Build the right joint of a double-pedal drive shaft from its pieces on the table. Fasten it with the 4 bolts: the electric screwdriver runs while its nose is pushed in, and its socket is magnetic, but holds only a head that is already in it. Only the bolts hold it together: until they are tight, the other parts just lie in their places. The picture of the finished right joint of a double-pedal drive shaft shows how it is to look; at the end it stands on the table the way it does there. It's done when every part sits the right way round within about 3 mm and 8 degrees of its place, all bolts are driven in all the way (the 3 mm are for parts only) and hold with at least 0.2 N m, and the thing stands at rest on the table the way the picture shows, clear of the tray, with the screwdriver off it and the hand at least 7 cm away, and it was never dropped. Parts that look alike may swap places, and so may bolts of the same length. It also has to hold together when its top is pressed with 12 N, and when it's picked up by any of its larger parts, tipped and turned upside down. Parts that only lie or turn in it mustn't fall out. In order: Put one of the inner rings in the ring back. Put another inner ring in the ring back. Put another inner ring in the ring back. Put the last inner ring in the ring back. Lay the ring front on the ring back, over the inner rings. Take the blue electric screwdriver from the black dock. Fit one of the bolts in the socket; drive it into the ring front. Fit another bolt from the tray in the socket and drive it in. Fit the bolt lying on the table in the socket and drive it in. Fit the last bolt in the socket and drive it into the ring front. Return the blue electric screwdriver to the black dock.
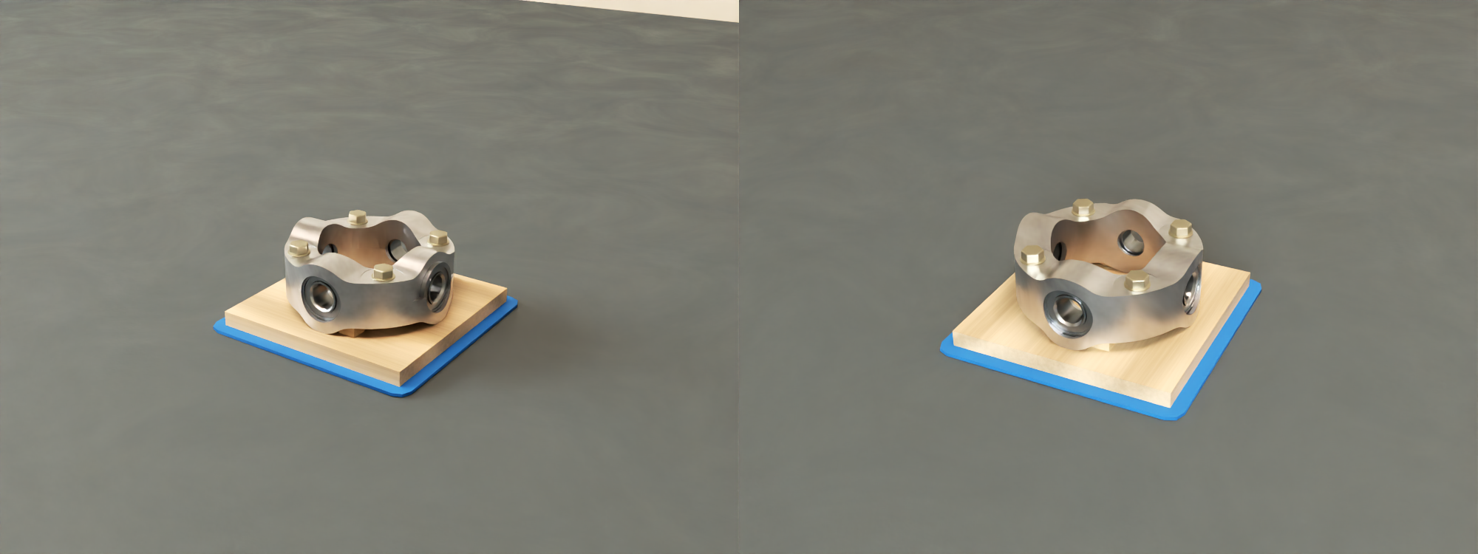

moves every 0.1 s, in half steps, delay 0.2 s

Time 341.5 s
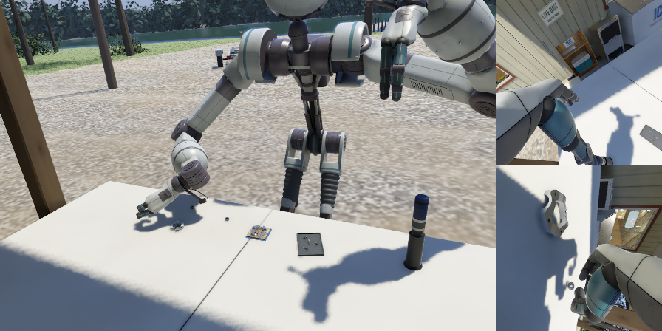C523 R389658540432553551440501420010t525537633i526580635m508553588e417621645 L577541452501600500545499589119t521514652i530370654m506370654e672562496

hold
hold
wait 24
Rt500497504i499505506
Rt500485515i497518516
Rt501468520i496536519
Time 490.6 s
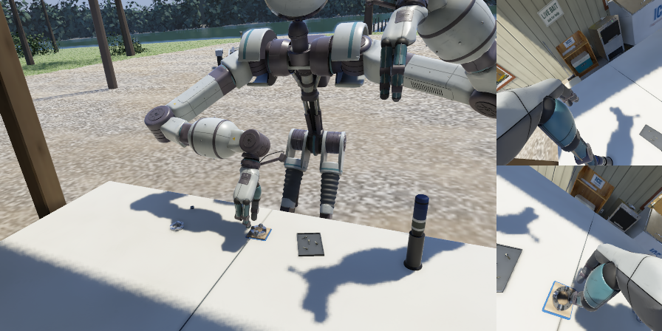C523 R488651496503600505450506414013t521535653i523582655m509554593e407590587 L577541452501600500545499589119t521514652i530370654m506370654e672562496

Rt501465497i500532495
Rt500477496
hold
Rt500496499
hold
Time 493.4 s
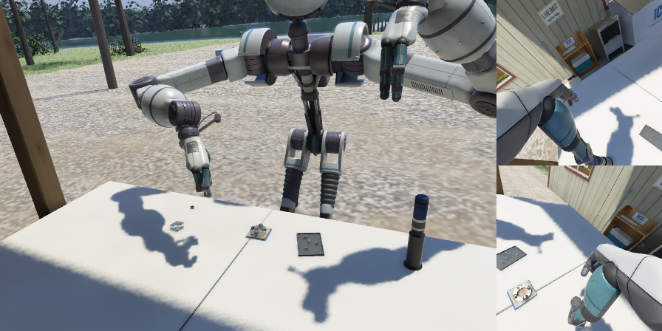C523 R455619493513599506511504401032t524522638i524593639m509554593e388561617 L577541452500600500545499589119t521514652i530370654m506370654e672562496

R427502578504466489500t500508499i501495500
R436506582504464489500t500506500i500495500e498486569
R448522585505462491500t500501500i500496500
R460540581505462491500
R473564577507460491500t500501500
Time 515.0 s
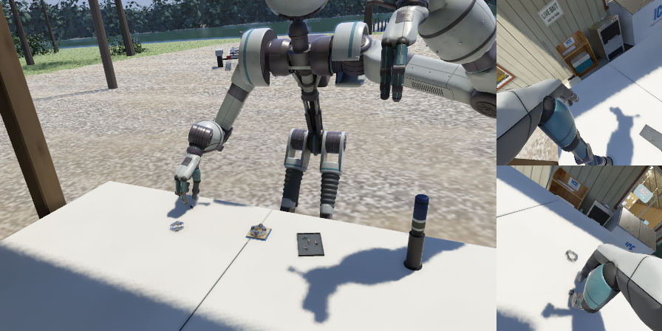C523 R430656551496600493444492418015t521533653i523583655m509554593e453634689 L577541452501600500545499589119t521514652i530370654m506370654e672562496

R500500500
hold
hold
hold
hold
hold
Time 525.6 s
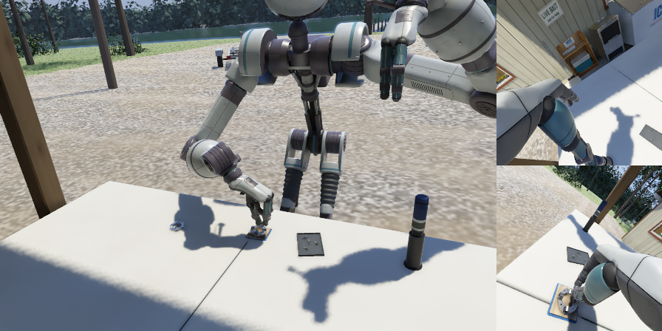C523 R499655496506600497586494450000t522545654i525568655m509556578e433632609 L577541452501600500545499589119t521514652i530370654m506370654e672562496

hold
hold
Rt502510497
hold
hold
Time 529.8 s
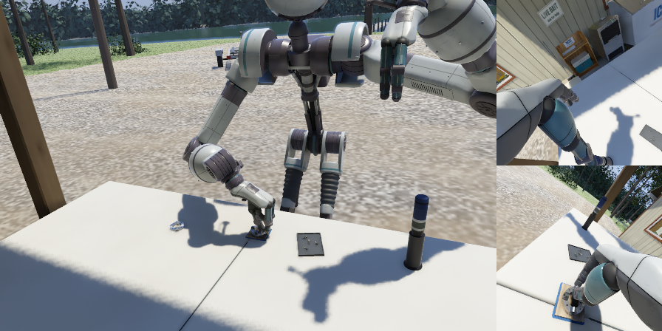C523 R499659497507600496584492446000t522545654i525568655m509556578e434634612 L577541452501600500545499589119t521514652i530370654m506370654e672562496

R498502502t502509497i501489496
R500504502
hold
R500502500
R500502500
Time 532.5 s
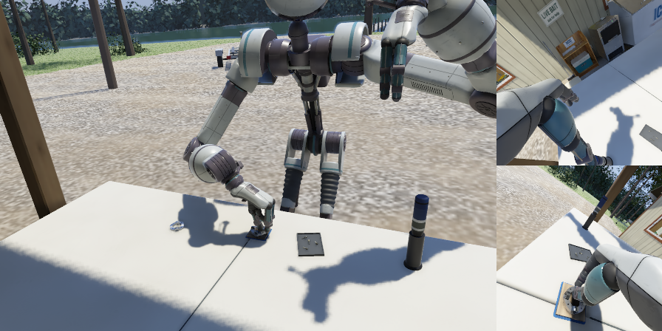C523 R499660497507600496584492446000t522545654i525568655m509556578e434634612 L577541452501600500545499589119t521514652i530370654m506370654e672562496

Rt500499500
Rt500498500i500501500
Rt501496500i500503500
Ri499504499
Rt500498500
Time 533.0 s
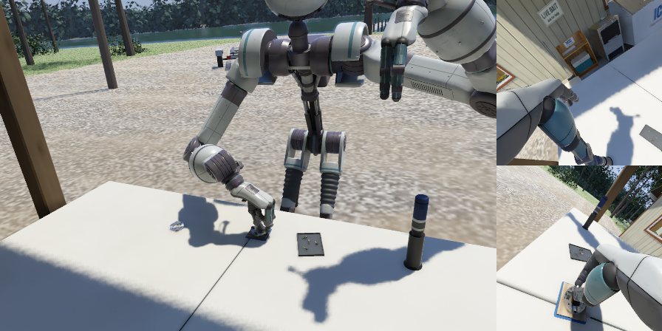C523 R499660497507600496584492446000t521543654i524570655m509556578e434634613 L577541452501600500545499589119t521514652i530370654m506370654e672562496

Rt500501500m500499506
R500500500502498502500m500499505
R504502497508494515500m500499509
R506504497512492525500t499501499m500500506
R504506497509494519500t499501499m499501505
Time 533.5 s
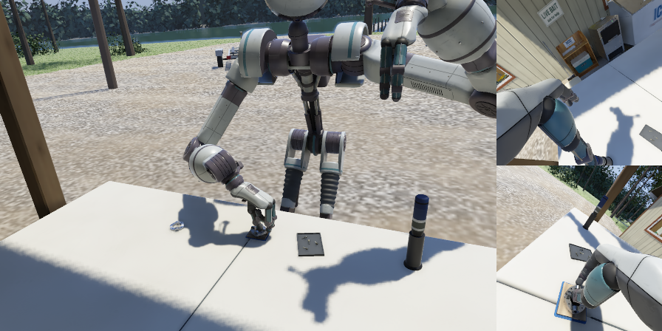C523 R499660497506600498584494447003t522541654i524573655m509555583e434633610 L577541452501600500545499589119t521514652i530370654m506370654e672562496

R500508500t499504499m499500506
R498506502t500505500i501497500
Rt500504500
Rt500505500i500497500
Rt500498500i499502500
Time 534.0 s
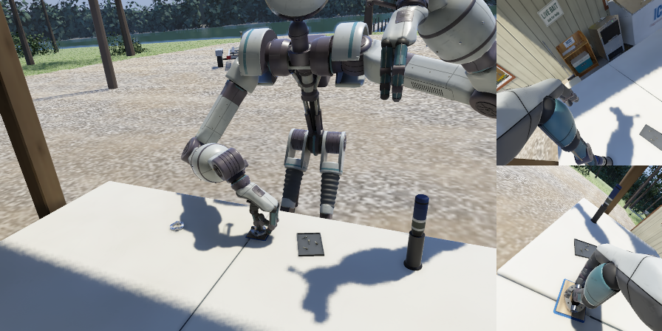C523 R499661497495600503586506450000t521544653i524573655m508554592e434631605 L577541452501600500545499589119t521514652i530370654m506370654e672562496

R502506498
R502506498t501498499
R502506498t501495499i500504500
Rt500491499i499506500
Rt500491500
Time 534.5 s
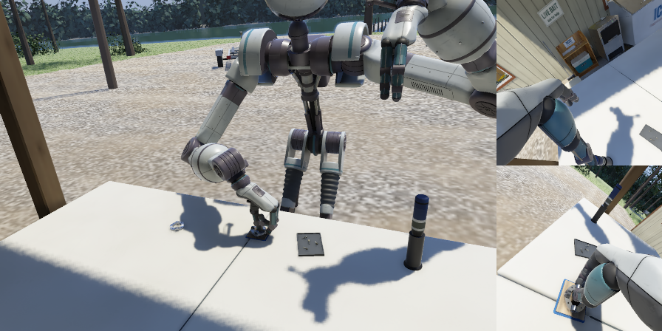C523 R499661497494600503586506450001t521543653i524574655m508554593e434631605 L577541452501600500545499589119t521514652i530370654m506370654e672562496

Rt500491501
hold
R498498500t500493502
R498478500
R497456494t500498501e498494486
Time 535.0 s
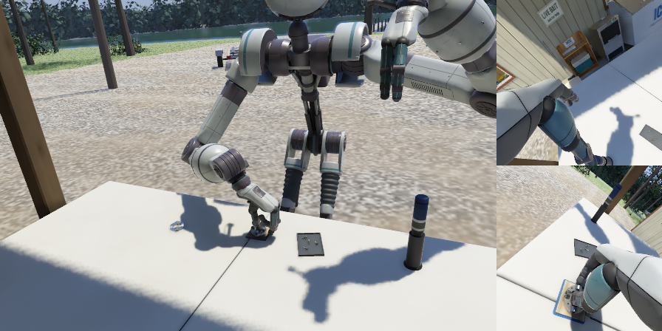C523 R499662497495600503586506450010t521537652i523579655m508554593e434632605 L577541452501600500545499589119t521514652i530370654m506370654e672562496

R492452485t500503500
R491462483t500505500
R494478487
hold
hold
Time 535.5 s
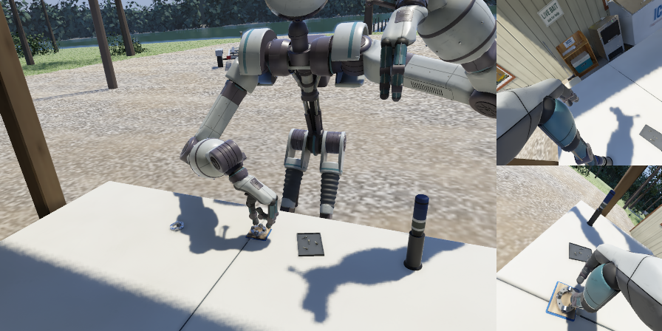C523 R498652494495600502586506450011t521535654i523579655m508554593e433629600 L577541452501600500545499589119t521514652i530370654m506370654e672562496

hold
hold
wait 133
Rt499496501i499506502
Rt499482503i498522503
Rt499464501i498538500
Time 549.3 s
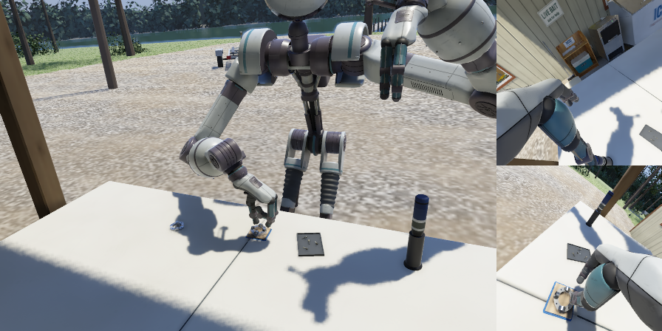C523 R498652494495600503586506450012t521536654i523580655m508554593e433629600 L577541452501600500545499589119t521514652i530370654m506370654e672562496

Rt501458498i500541497
Rt501467495i500528495
Rt501482496i500514497
hold
hold
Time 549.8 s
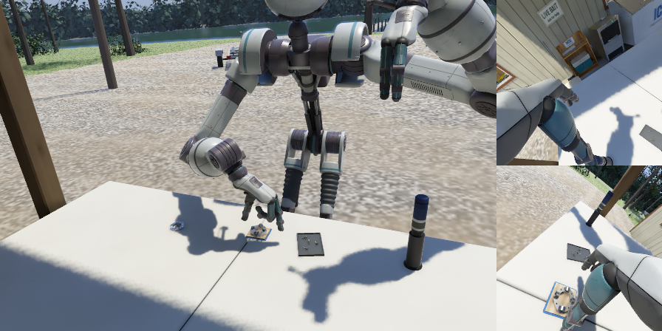C523 R498652494495600503586506450083t522488652i522628653m508554593e433629600 L577541452501600500545499589119t521514652i530370654m506370654e672562496

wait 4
R498500500t500506501i500499500
R482496505t500509501i500496501
R461490512500502498500t500511501i500493502
R438486517t500511500i500491501
R422486522500504498500t500511500i500490501
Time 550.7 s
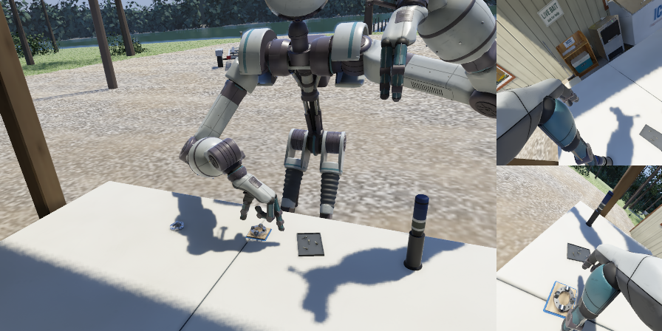C523 R496652494495600503586506450079t522491653i521628653m508554593e432629601 L577541452501600500545499589119t521514652i530370654m506370654e672562496

R410486522500504498500t500511500i500490500
R404488522500504498500t500510500i500490500
R402490523500504498500t500510496i500489500
R403494525t501511488i500489495
R401498525500504500500t502511483i501489489
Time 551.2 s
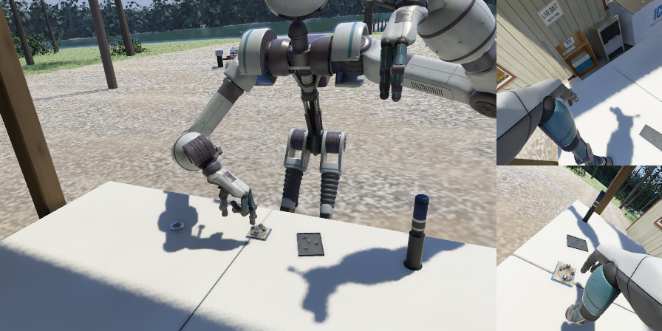C523 R473648500497600502585504447052t522510653i522610655m508554593e420622615 L577541452500600500545499589119t521514652i530370654m506370654e672562496

R398502523500506500500t502507485i502490484
R400506523500504498500t501506491i503491486
R403512525500504498500t500507496i502491491
R405518524500504498500t500510499i502491497
R406524522500504500500t500509499i501491499
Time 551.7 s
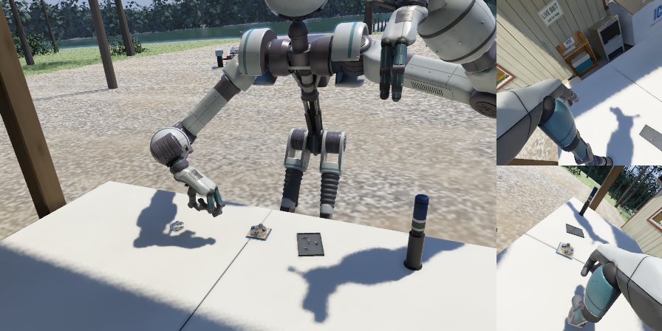C523 R446648507499600501583501444028t524525634i524592637m508554593e412615627 L577541452500600500545499589119t521514652i530370654m506370654e672562496

R416528519498504500500t500505500
R431532514498504500500t500503500i500495500
R457532509t500505500i500495500
R482530503t500497499i500498499m500500499
R498522500t501500498i501495498m501500496
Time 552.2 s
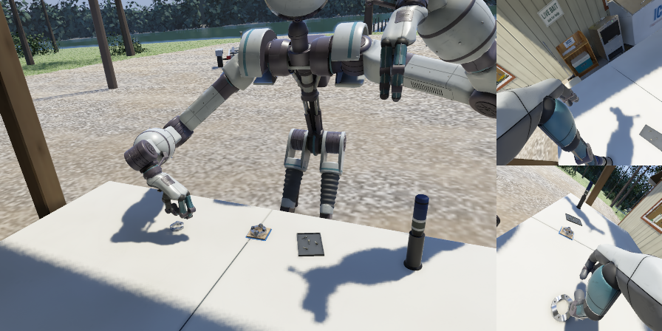C523 R424655512500600500581500441013t524535633i526581635m508554593e409613634 L577541452501600500545499589119t521514652i530370654m506370654e672562496

Rt500502498i501494498
Rm500500496
Rt500503500i500496500m500500496
Rt500503500m500500496
Rt500501502i499505502m500500504
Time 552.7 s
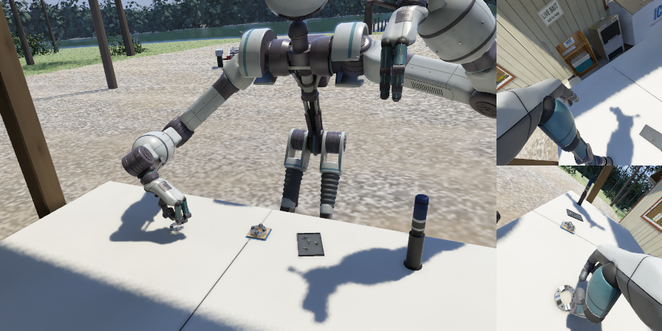C523 R423659512500600500581500441006t524538631i527574633m509554589e410614635 L577541452501600500545499589119t521514652i530370654m506370654e672562496

Rm500500507
hold
hold
hold
hold
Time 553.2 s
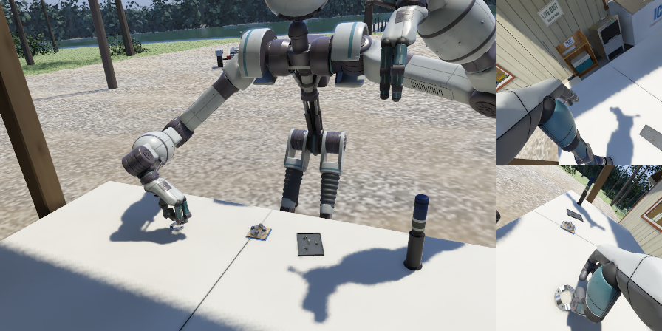C523 R423659512500600500581500441007t524539633i526578635m509554593e410614635 L577541452501600500545499589119t521514652i530370654m506370654e672562496

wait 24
R500502502
R505512507
R510520513
R510528511
R507530507
R505528503502500500500
R500522502
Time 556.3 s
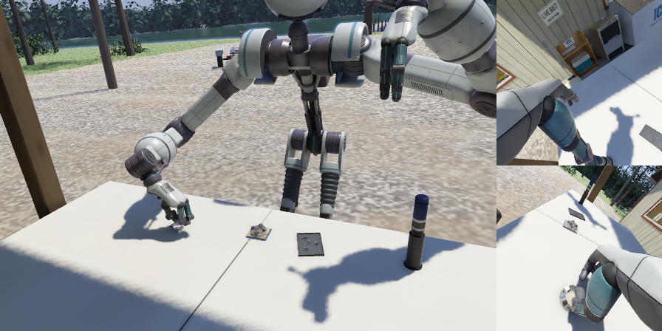C523 R425662514500600500581500441007t524539633i526578635m509554593e411615637 L577541452501600500545499589119t521514652i530370654m506370654e672562496

R500514500
R500508500t500503500i500498500
R500504500t500503499m500500499
R498504500t500505499i501497499m500500497
Rt500505498i501496498m500499496
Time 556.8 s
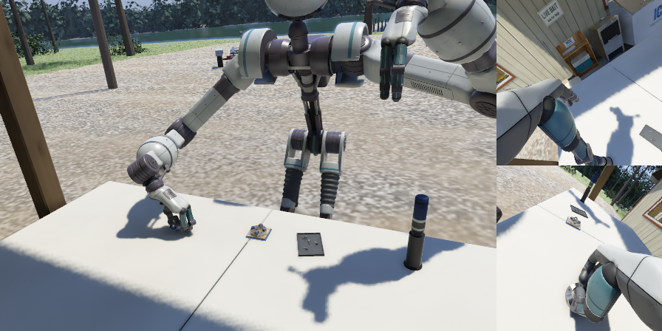C523 R425668515500600501581501441005t525540633i526577635m509554593e412616637 L577541452501600500545499589119t521514652i530370654m506370654e672562496

Rt500503499i501498499m500500496
Rt500503499i500498499m500500496
Rm500500496
Rt500503499i500498499m500500496
Ri500498500m500500496
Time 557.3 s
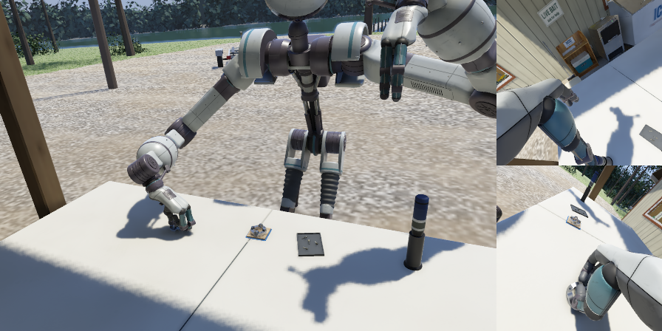C523 R425668515499600501580501441000t525545632i527573634m509554587e412616637 L577541452501600500545499589119t521514652i530370654m506370654e672562496

Rm500500496
Ri500498500m500500496
Rt500503499i500497499m500500496
Rm500501497
Rt500504499
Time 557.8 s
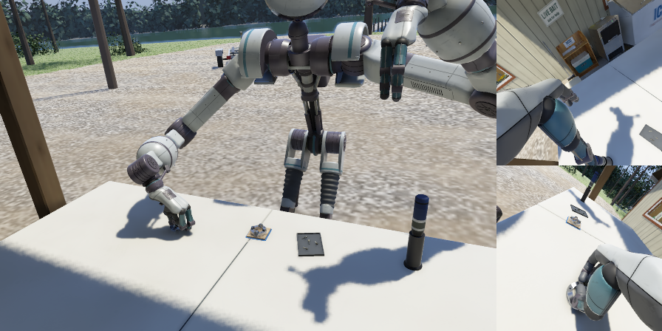C523 R425668515500600501581501441000t525545632i527573634m509554582e412616637 L577541452501600500545499589119t521514652i530370654m506370654e672562496

R500502500m500501499
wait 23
Rt501504499
hold
hold
hold
hold
hold
R500488498500502500500
R500468498500504500500
R511448494498508500500i501496499
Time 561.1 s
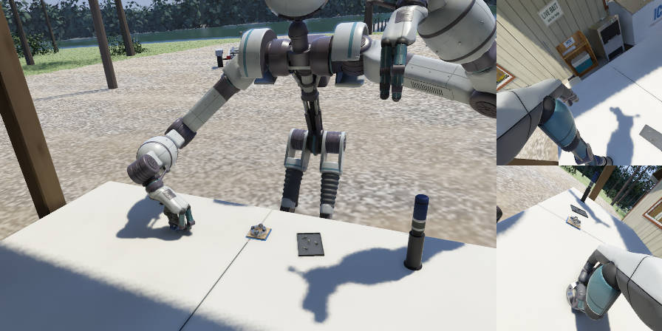C523 R425667514500600501580501440000t525546633i527573634m509556578e412616637 L577541452501600500545499589119t521514652i530370654m506370654e672562496

R531436491500512500500
R556442483500512498500
R575456475500512498500t500504498
R589472472500514500500
R591476472500516500500
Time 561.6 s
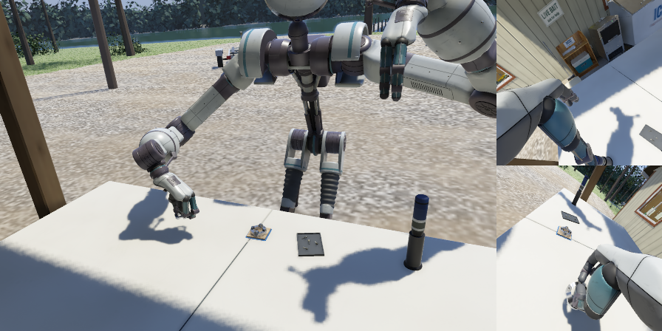C523 R436653511500600501574500433000t525546633i527572635m509556578e411615636 L577541452501600500545499589119t521514652i530370654m506370654e672562496

R593480474500518500500t501505498
R595482476500520500500e534536473
R598490477498520498500
R595496476498520498500
R593504474500520500500
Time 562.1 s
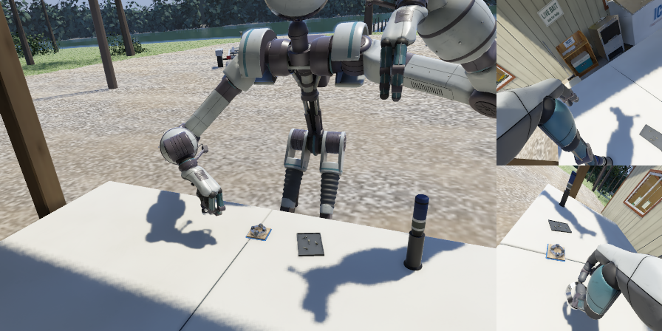C523 R461648504500600501561501421000t525546633i527572635m509556578e419623628 L577541452501600500545499589119t521514652i530370654m506370654e672562496

R595510474500520500500
R595514476498520500500
R594514478498520500500
R578520480500518500500
R560528481500514500500
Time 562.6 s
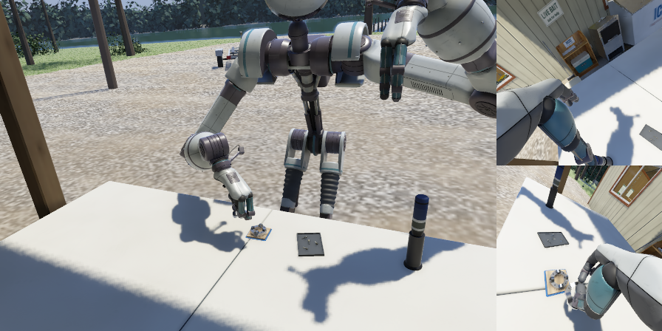C523 R487651497500600501545501411000t525546633i527572635m509556578e433634618 L577541452501600500545499589119t521514652i530370654m506370654e672562496

R538532486498510500500
R517534493
R504524499
hold
R500502500
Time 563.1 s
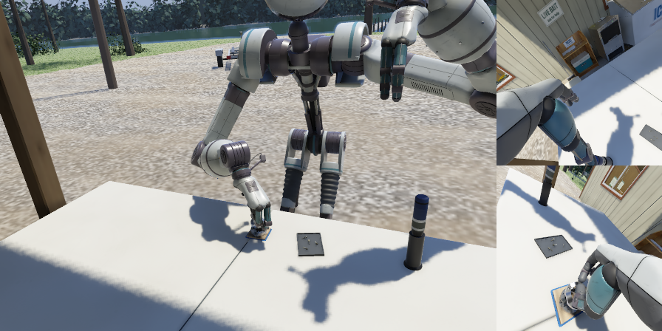C523 R496658494500600501538501407000t525546633i527572635m509556578e441639615 L577541452501600500545499589119t521514652i530370654m506370654e672562496

hold
hold
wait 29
Ri500497499
hold
hold
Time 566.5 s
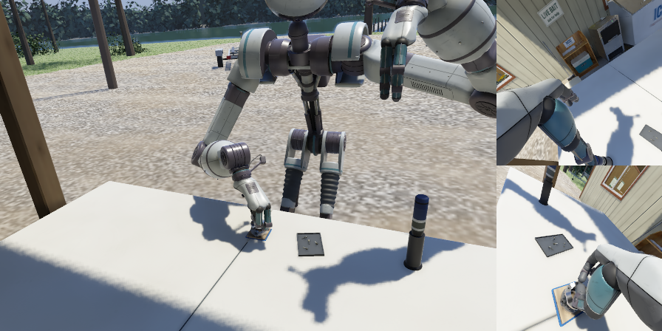C523 R496658494500600501538500408000t525546633i527572635m509556578e441640616 L577541452501600500545499589119t521514652i530370654m506370654e672562496

hold
hold
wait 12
R500502500502498500500
R498506500510494499500
R498510500514492498500
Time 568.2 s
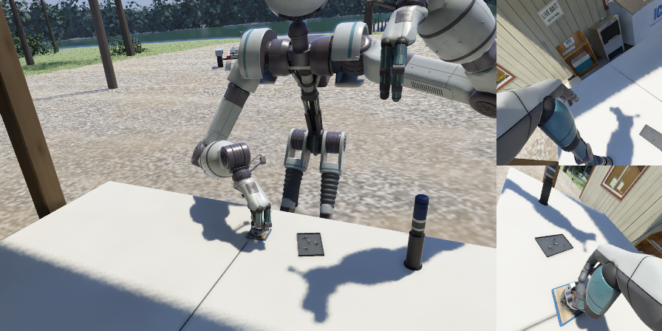C523 R496658494500600501538500408000t525546633i527572635m509556578e441640616 L577541452501600500545499589119t521514652i530370654m506370654e672562496

R498512498512496498500
R500510498506498499500i501496498
R500506500
Rt501505497
hold
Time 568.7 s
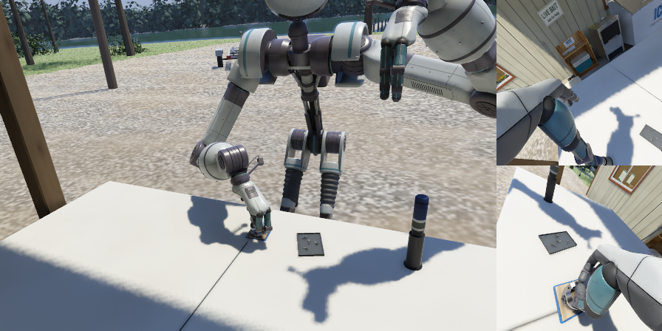C523 R495661494501600509542508410000t525546633i527572635m509556578e441638612 L577541452501600500545499589119t521514652i530370654m506370654e672562496

Ri500496499
hold
hold
hold
hold
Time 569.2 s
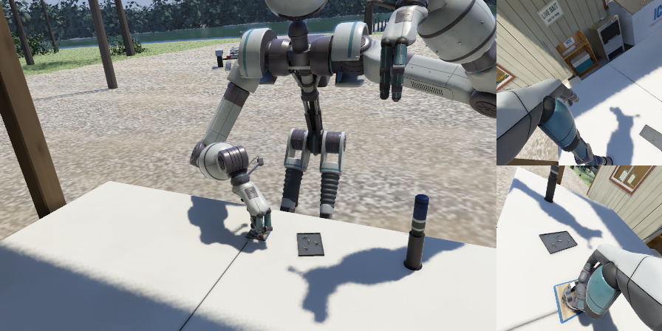C523 R495661494501600509542507410000t525546633i527572635m509556578e441638612 L577541452501600500545499589119t521514652i530370654m506370654e672562496

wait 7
Ri501496498
hold
hold
hold
hold
